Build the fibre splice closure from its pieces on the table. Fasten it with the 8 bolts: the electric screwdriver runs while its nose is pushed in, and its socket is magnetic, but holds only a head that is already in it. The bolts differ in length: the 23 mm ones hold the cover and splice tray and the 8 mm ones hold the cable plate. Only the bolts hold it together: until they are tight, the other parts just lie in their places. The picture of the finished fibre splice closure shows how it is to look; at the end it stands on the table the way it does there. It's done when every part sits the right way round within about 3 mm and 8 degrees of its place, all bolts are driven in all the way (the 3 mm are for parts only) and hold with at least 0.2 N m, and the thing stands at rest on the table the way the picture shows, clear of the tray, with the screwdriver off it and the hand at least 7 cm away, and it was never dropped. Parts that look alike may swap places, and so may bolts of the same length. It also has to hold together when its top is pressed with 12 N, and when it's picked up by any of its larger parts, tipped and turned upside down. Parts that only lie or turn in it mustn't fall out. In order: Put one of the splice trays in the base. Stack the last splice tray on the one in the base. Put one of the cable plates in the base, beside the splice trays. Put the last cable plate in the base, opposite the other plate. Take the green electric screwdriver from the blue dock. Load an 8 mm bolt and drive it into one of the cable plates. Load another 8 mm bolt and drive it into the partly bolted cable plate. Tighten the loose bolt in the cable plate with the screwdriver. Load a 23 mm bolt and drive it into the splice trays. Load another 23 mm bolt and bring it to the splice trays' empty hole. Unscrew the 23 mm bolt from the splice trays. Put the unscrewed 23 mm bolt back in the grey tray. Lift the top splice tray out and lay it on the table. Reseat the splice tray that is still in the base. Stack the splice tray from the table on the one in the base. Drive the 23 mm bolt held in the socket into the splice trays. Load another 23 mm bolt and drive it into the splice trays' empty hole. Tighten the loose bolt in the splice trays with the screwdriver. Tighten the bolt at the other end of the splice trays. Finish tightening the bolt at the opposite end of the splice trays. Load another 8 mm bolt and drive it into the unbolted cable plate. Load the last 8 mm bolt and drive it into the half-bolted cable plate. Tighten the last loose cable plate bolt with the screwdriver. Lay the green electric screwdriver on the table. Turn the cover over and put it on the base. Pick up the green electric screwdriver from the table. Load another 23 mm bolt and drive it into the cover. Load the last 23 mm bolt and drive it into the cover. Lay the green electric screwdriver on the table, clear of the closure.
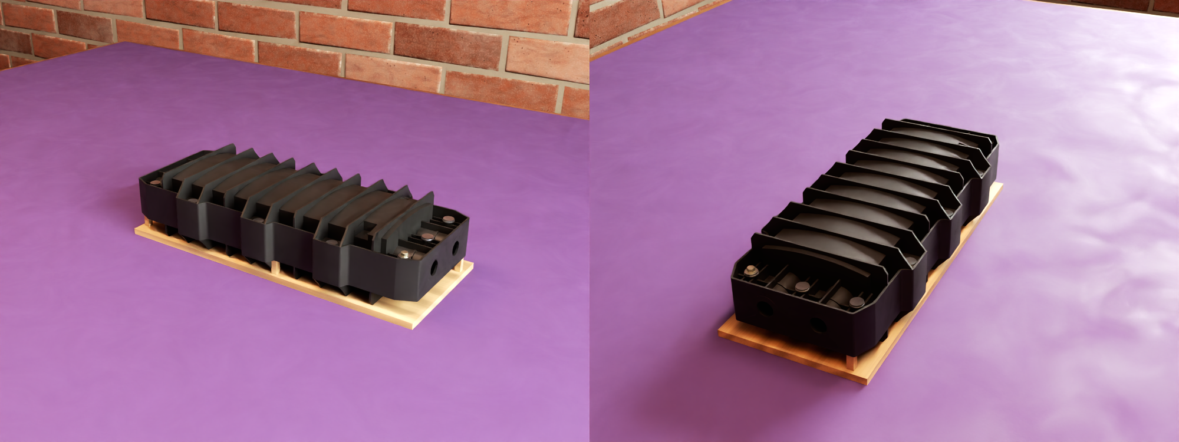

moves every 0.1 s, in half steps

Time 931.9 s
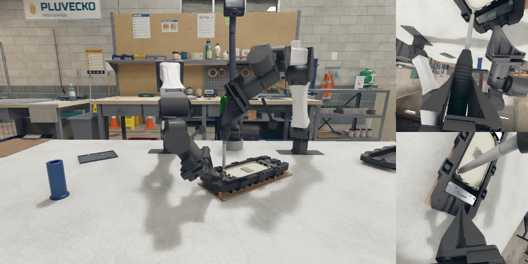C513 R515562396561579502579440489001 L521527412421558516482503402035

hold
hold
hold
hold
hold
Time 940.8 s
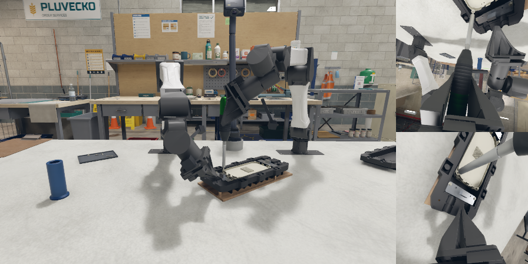C513 R515562396561579502579440489001 L521527412420558516482502402035

hold
hold
hold
hold
hold
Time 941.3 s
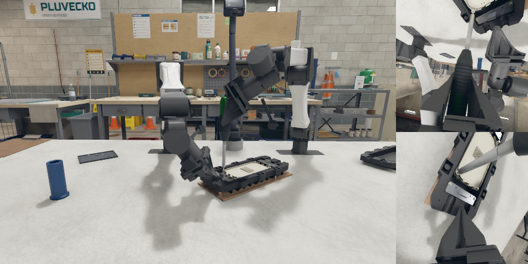C513 R515562396561579502579440489001 L521527412420558516482502402035

hold
hold
hold
hold
hold
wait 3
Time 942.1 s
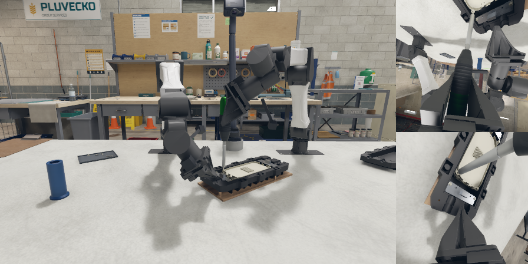C513 R515562396561579502579440489001 L521527412420558516482502402035

hold
hold
hold
hold
hold
